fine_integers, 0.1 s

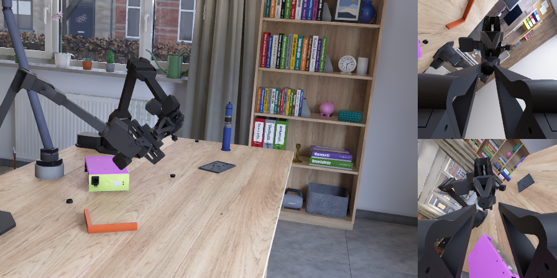R 399 -27 961, -4 100 -1, 70 2 -71, 32. L 392 23 964, -3 -100 -2, 69 -4 72, 18. Camera 897 -1465 1298, -21 95 -22, 97 23 7
39929,-2724,96051,-14775,-6405,-5767,3241,39186,2276,96442,15217,5845,-6160,1832

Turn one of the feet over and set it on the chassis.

38409,-3773,95961,-15039,-6798,-5219,3200,37192,2472,96305,16023,4908,-6150,1492
